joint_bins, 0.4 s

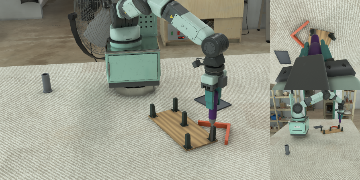R joints -13 62 34 65 -35 61 3, 537 284 172, 0 1 -100, 73 -69 0, 35. Camera 1819 -7 840, -91 0 -42, 3 100 -4

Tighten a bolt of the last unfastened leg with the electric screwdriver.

129 127 128 130 128 127 128 1
